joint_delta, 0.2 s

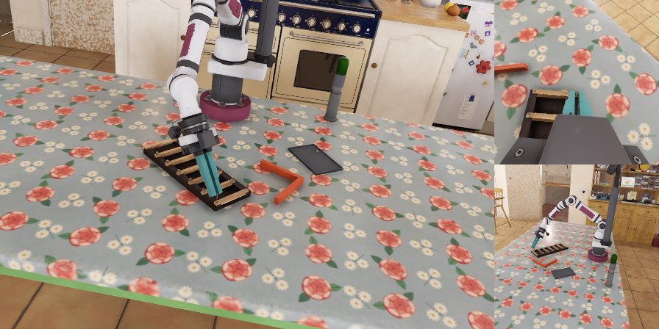R joints 5 53 86 47 40 -111, 543 70 51, 34 44 -83, 77 -64 -2, 6. Camera 1395 191 644, -86 -6 -51, -13 98 12

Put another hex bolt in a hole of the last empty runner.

R499503503510495494499
